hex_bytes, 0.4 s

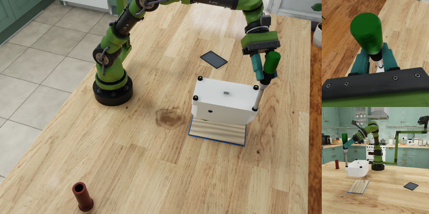R 306 562 637, 15 56 -81, -98 0 -18, 30. Camera 904, 0 74 67, 100 0 0

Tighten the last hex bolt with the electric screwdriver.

7F97F5806800800800FFF
